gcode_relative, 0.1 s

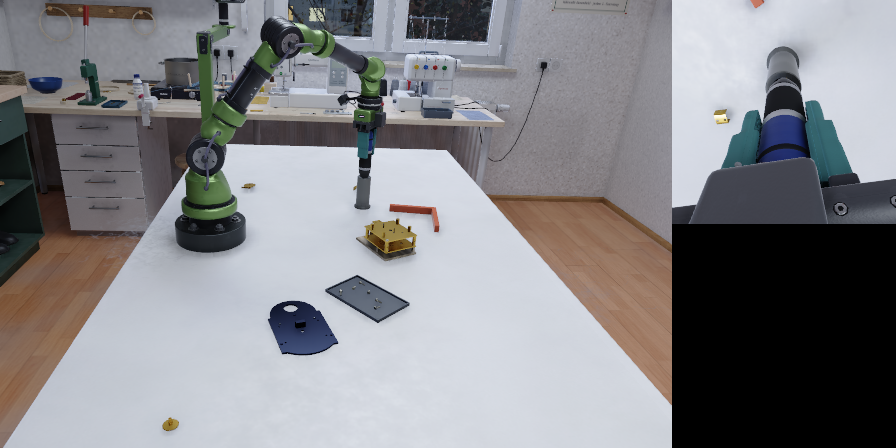R 398 223 166, 0 0 -100, -50 -87 0, 35. Camera 222 -1189 571, 7 91 -41, 100 -5 4

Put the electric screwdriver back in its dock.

G91 G1 X0.0 Y0.0 Z-1.1 A0.0 B0.0 C0.0 S57.9
